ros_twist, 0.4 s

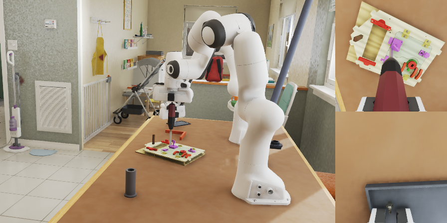R 519 -607 16, 0 0 -100, -72 -69 0, 12. L 444 -31 243, 0 -2 -100, -100 0 0, 34. Camera 208 1623 590, 15 -96 -22, -99 -16 4

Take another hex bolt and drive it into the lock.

right_twist: {linear: {x: 0.000, y: 0.000, z: -0.003}, angular: {x: 0.00, y: 0.00, z: 0.00}}
right_gripper: {position: 0.000}
left_twist: {linear: {x: 0.000, y: 0.000, z: 0.000}, angular: {x: 0.00, y: 0.00, z: 0.00}}
left_gripper: {position: 0.000}
